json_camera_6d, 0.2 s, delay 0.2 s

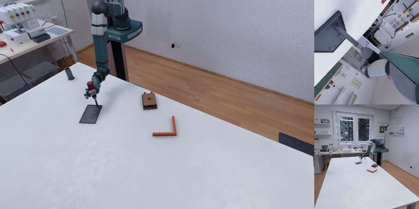R -425 -54 945, -72 49 -49, 69 46 -56, 0, tips 35 64 103, 20 39 66, 5 39 65. Base. Camera 780, 2 -70 -71
{"arm": {"position": [-0.425, -0.054, 0.945], "rotation": [0.053, 0.738, 0.673, 0.692, 0.459, -0.558], "gripper": 0.000, "thumb": [0.035, 0.064, 0.103], "index": [0.020, 0.039, 0.066], "middle": [0.005, 0.039, 0.065]}, "base": [0.000, 0.000, 0.000]}

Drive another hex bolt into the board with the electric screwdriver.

{"arm": {"position": [-0.426, -0.047, 0.944], "rotation": [0.056, 0.737, 0.673, 0.691, 0.458, -0.559], "gripper": 0.000, "thumb": [0.034, 0.066, 0.102], "index": [0.021, 0.047, 0.057], "middle": [0.006, 0.047, 0.058]}, "base": [0.000, 0.000, 0.000]}
